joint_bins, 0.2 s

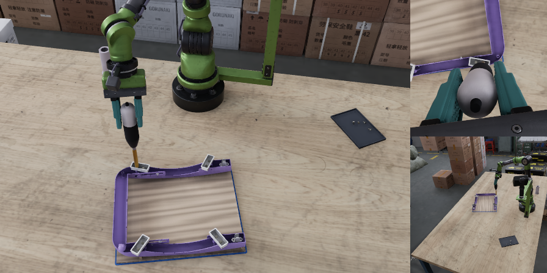R joints -1 2 -21 111 -3 62 119, 379 -91 220, 29 9 -95, 30 -95 0, 38. Camera 1114 230 961, -69 -13 -71, -18 98 0

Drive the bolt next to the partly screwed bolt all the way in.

128 128 128 127 128 129 128 0
